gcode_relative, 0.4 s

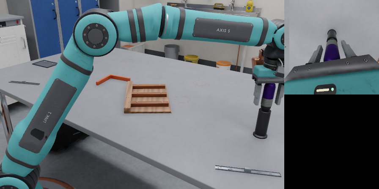R 835 -397 135, 1 0 -100, -84 54 0, 62. Base. Camera 40 -858 526, 49 77 -41, 84 -54 -1

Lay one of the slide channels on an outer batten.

G91 G1 X1.1 Y0.6 Z43.3
